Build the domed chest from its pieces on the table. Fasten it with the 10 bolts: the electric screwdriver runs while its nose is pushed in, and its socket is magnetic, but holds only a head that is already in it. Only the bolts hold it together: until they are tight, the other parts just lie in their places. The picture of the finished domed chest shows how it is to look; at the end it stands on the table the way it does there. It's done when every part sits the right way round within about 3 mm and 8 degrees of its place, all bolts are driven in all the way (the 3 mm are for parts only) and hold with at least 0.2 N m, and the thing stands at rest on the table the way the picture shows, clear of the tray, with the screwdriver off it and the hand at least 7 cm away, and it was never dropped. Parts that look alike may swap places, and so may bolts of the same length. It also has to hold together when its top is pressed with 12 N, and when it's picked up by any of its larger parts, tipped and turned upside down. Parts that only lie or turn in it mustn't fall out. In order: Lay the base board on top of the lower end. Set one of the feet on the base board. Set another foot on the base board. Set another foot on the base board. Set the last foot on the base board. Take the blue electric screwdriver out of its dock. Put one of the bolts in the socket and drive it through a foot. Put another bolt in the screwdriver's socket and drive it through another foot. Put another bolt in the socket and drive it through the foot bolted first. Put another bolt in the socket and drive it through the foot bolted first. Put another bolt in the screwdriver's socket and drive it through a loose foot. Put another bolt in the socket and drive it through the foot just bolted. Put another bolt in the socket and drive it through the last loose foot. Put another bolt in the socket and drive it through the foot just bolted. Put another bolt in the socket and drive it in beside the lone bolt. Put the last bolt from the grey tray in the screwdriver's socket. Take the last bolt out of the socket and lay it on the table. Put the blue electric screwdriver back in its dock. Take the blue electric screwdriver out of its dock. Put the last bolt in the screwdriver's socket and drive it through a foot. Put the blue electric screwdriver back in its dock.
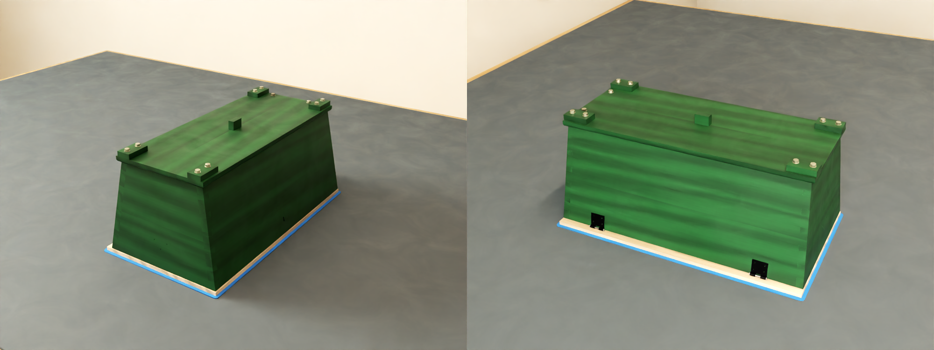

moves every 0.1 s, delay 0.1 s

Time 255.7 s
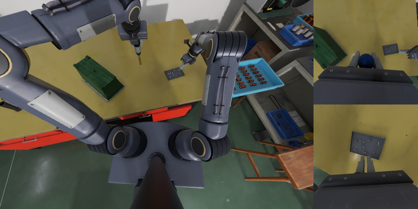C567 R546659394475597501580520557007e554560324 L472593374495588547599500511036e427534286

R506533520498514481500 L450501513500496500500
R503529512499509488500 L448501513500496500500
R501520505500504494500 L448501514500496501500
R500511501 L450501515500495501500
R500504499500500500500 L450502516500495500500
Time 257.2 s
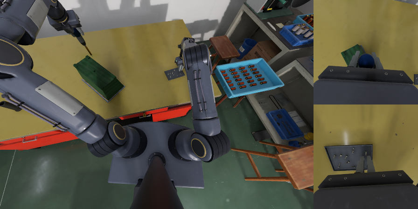C567 R545673399500600500592500539007e535578330 L384598396484588544594501533036e407544292

L456509512500496501500
L466512510500497501500
L476513506501498501500
L488509503
L496504500500499500500
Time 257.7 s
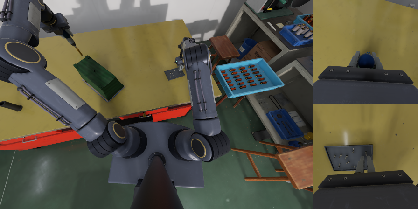C567 R545673399500600500592500539007e535578330 L364604401481588544593501538036e401555301

hold
L502499499
hold
hold
hold
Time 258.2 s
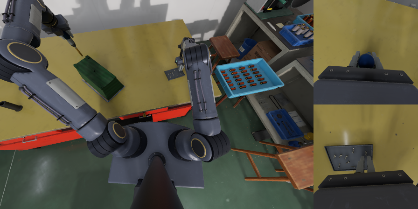C567 R545673399500600500592500539007e535578330 L364605402481588543592501538036e401556302

hold
hold
hold
hold
hold
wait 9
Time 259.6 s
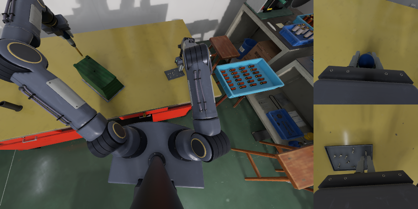C567 R545673399500600500592500539007e535578330 L364605402481588544592501538036e401556302

hold
hold
hold
hold
hold
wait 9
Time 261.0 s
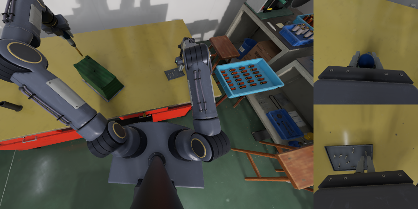C567 R545673399500600500592500539007e535578330 L364605402481588544592501538036e401556302

hold
hold
hold
hold
hold
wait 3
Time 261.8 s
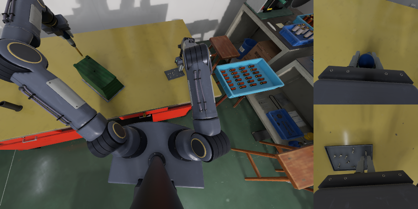C567 R545673399500600500592500539007e535578330 L364605402481588544592501538036e401556302

hold
hold
hold
hold
hold
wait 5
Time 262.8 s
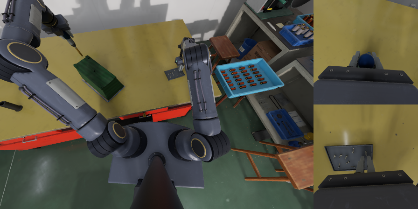C567 R545673399500600500592500539007e535578330 L364605402481588544592501538036e401556302

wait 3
R501500499
R501500500
R500501502 L502499498
R500502503 L503501498
R501503503 L504502498
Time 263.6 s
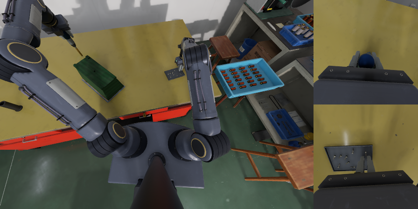C567 R545673400500600500592500539007e535579330 L364606402481588544592501538036e401556302

R501504501 L504502498
R500504501 L504501499
R500504500 L502500499
R501503499 L501500499
R501502499
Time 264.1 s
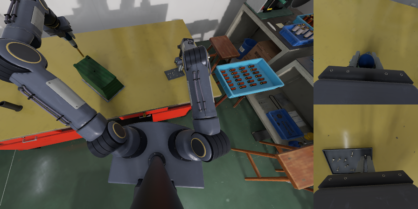C567 R545676401500600500592500539007e536582331 L365607402481588544592501538036e401555302

R501501499 L501499499
L501499500
L501500499
L501500499
hold
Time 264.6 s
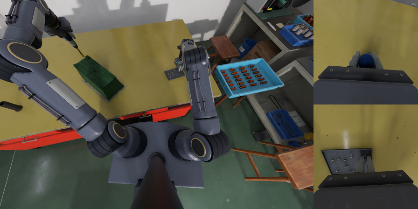C567 R545677401500600500592500539007e536582331 L365608402481588543592501538036e401556302

L501500499
L501500499
L501500499
hold
L501498498
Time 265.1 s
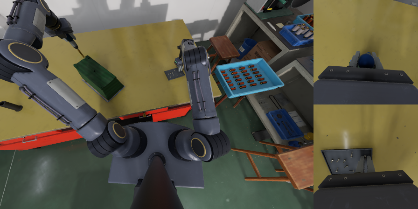C567 R545677401500600500592500539007e536582331 L365609402481588543592501538036e401556303

L501498498501500500500
hold
hold
hold
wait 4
L502499499
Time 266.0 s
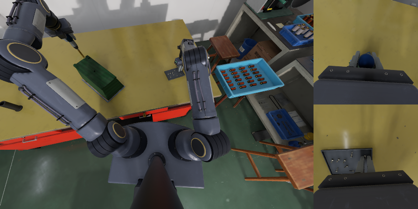C567 R545677401500600500592500539007e536582331 L365609402481588544592501538036e401556302

L502502499
L501504499
L501505499
L501506499
R500500499 L501506499
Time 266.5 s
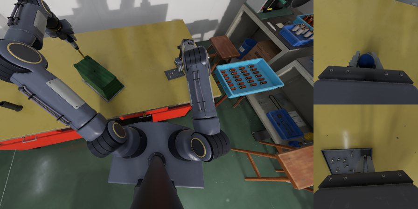C567 R545676401500600500592500539007e536582332 L365611402481588544592501538036e400556302

hold
hold
hold
hold
hold
